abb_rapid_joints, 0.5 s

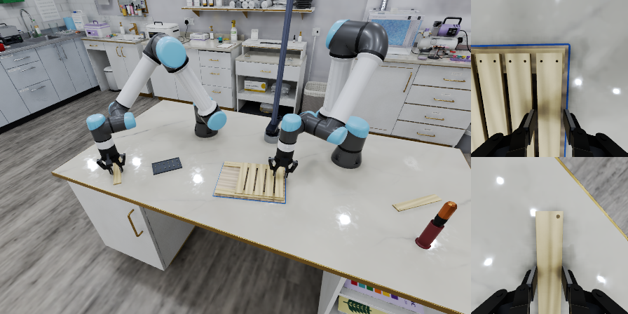R joints -37 26 109 135 90 98, 590 -657 26, 1 0 -100, 70 -72 1, 36. L joints 24 2 139 145 87 37, 344 135 47, 3 -7 -100, -23 97 -7, 42. Camera 1223 292 805, -73 -32 -60, -39 92 -3
T_ROB_R: MoveAbsJ [-37.4,26.1,109.2,135.5,90.1,98.3], vmax, fine, tool0;
T_ROB_R: g_MoveTo 35.9;
T_ROB_L: MoveAbsJ [24.0,2.5,139.0,144.7,87.4,37.3], vmax, fine, tool0;
T_ROB_L: g_MoveTo 42.0;

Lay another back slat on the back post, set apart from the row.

T_ROB_R: MoveAbsJ [-37.4,23.9,108.1,131.8,90.0,98.0], vmax, fine, tool0;
T_ROB_R: g_MoveTo 32.1;
T_ROB_L: MoveAbsJ [23.9,-0.7,137.7,140.2,87.2,37.0], vmax, fine, tool0;
